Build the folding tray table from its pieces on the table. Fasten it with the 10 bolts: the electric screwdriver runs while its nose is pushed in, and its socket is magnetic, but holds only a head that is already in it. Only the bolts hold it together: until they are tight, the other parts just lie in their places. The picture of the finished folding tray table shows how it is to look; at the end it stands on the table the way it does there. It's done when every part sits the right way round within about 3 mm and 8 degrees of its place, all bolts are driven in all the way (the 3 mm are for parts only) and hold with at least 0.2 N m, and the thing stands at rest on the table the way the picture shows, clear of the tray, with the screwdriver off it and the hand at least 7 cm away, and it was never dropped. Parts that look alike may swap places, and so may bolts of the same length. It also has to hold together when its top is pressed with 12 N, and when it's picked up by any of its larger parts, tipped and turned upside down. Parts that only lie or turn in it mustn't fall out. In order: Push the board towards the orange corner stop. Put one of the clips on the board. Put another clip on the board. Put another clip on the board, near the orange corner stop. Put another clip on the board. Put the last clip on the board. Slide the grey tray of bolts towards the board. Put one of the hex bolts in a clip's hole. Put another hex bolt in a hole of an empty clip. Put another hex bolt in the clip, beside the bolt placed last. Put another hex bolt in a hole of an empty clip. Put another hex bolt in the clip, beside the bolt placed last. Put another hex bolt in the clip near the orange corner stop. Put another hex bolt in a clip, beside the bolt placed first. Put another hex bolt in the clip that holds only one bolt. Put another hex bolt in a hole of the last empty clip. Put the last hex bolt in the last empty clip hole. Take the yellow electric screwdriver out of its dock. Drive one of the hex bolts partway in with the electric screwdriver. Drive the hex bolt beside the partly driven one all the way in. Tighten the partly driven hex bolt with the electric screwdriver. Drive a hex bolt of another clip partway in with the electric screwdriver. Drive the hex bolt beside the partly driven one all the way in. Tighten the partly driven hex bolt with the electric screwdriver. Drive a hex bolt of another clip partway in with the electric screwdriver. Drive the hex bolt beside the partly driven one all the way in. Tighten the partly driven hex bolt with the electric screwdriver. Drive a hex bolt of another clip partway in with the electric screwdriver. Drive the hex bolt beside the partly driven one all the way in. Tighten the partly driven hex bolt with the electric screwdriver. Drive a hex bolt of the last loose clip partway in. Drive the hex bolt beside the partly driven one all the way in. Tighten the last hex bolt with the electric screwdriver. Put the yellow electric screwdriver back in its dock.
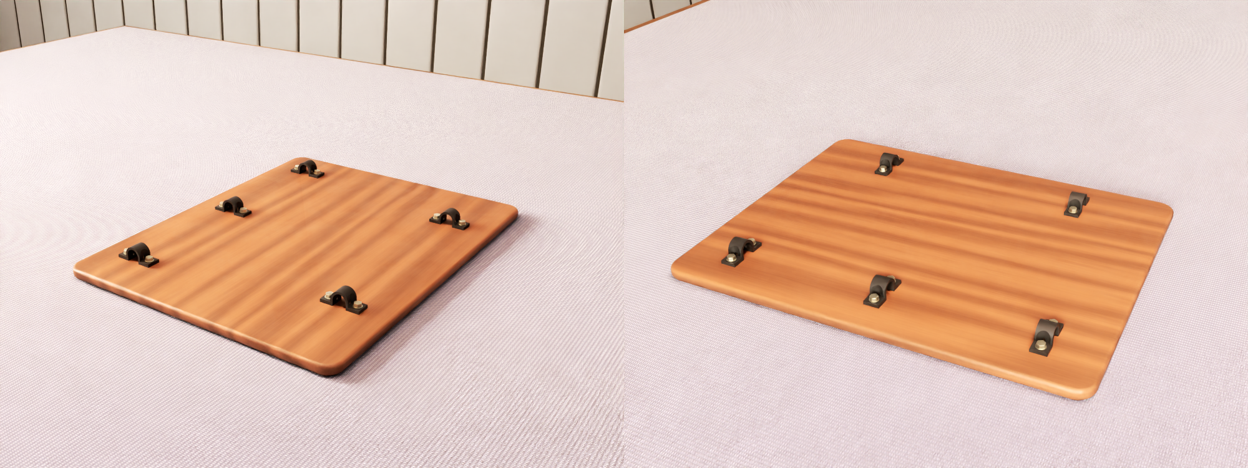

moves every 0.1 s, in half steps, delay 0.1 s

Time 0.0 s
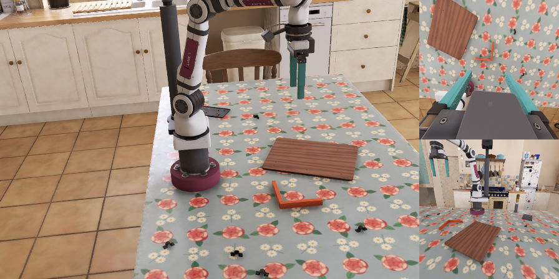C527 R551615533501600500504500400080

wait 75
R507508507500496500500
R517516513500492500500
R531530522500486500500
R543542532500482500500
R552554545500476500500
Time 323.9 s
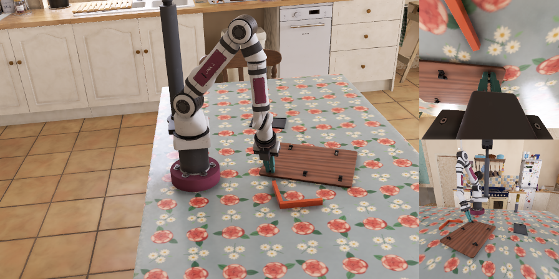C527 R538703576513593535407500536006

hold
hold
hold
hold
hold
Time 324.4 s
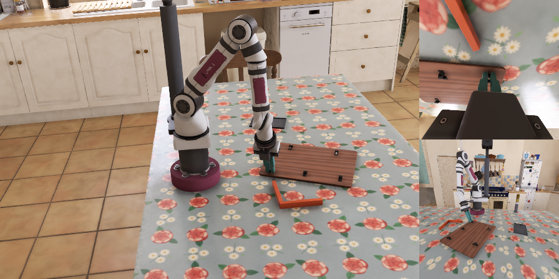C527 R538703576513593535407500536006

hold
hold
hold
hold
hold
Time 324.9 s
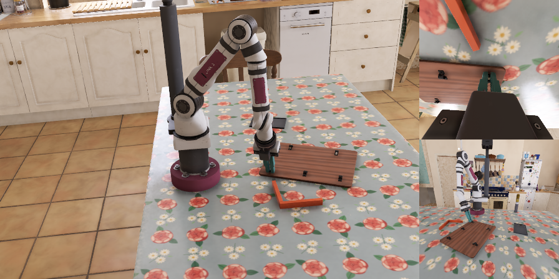C527 R538703576513593535407500536006

hold
R500500500
hold
R500498500
R500498500500500500514
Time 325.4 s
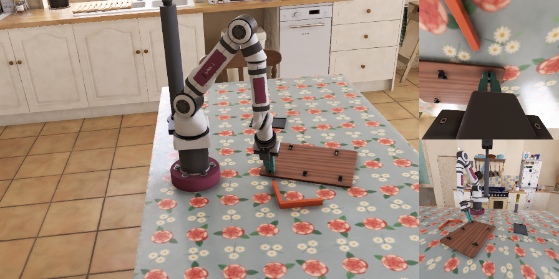C527 R538703576513593535407499536006

R500498500500500500505
hold
R500500500
R500502500
hold
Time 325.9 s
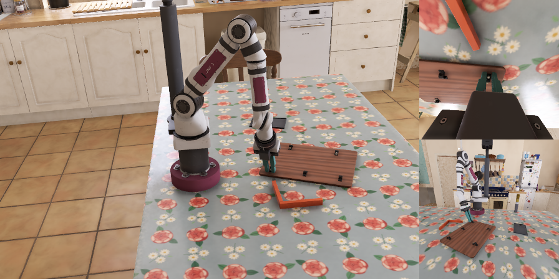C527 R538703576513593535407500536011

hold
R500496500
R500492500
R500488500
R500484500
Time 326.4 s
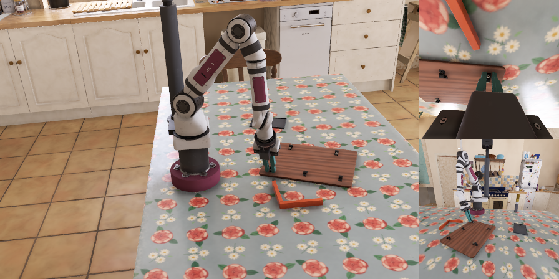C527 R538703576513593535407500536011

R500484500
R500486500
R500490500
hold
hold
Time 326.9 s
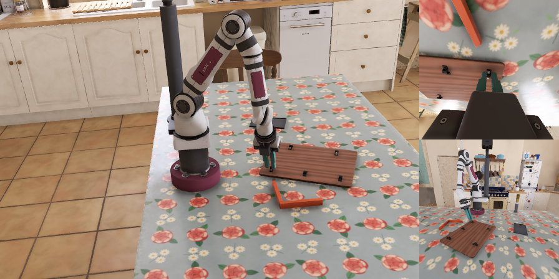C527 R539699576513593535407500536011

hold
hold
hold
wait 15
R500498502
R503496505
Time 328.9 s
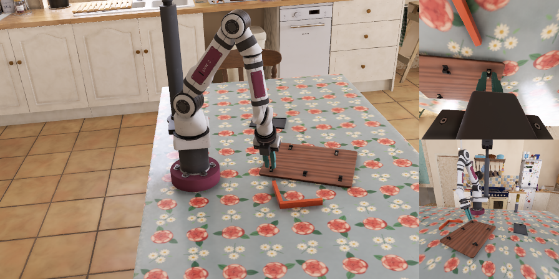C527 R539699576513593535407500536011

R508492511498500500500
R517490523496500501500
R526488538495498503500
R534490554493498504500
R538490568493498504500
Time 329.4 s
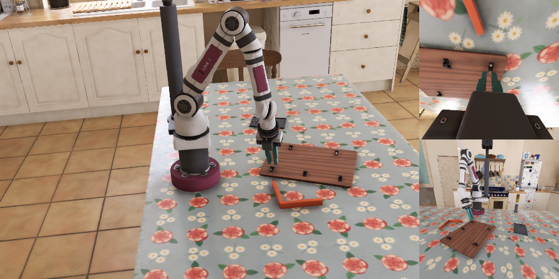C527 R542697581512594532407500536011

R538490576493498504500
R534490579492498502500
R530490578492498502500
R526490578494500501500
R523494581495500503500
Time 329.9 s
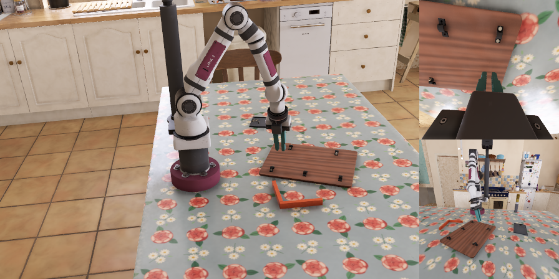C527 R551695600509597524406500534011

R519498584495498503500
R512498589495498503500
R507498593492498502500
R502500598493498504500
R498504602493498504500
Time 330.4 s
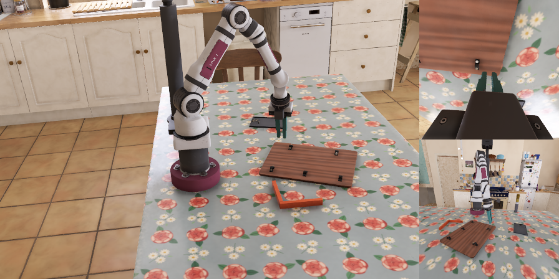C527 R555694625506598516406500533011

R493506604493498504500
R486504603492498502500
R476502603494498501500
R470502602495498503500
R465504601495498503500
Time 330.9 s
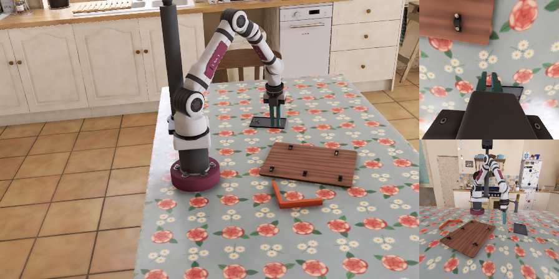C527 R551695649503600509405500532011

R463504597493498504500
R461508588495498503500
R462514575495498503500
R469520557
R475524540498500500500
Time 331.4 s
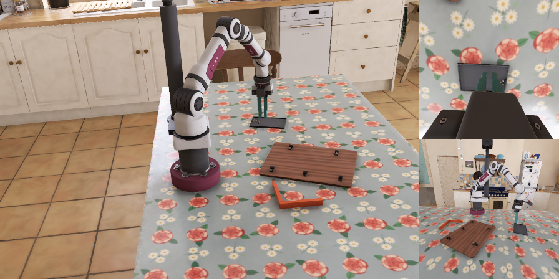C527 R541696673501600502405500530011

R486524523
R496522511
R499518504
R498512500
hold
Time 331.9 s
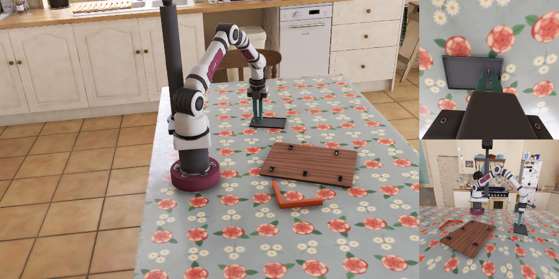C527 R538702679500600500405500530011

R500502500
hold
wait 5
R502500500
R504504499
R504506499500498502500
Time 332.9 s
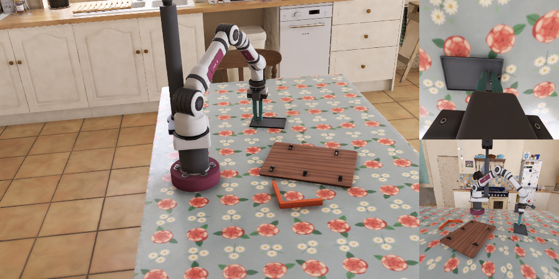C527 R538703679500600501405500530011

R504508499
R502510500
R502510500
R500510500
R500508500
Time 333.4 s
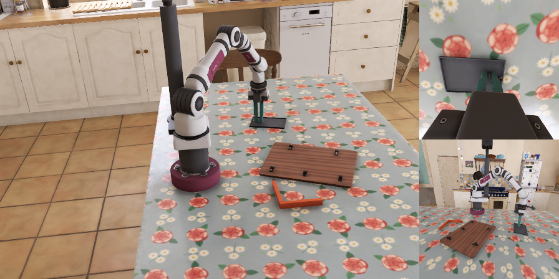C527 R539705678499600501404499529011

R500506500
R500500500
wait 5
R502500500500500500489
hold
hold
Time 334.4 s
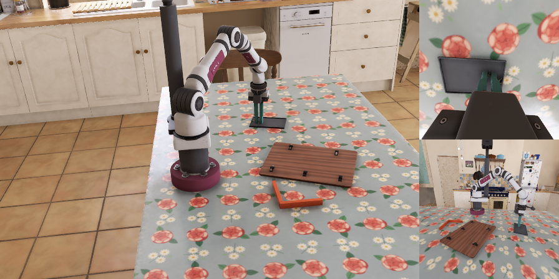C527 R539706678499600501404499529006

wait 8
R500496500
R500492500500496500500
R500492500500488500500
R498492500500476500500
R498492500500460500500
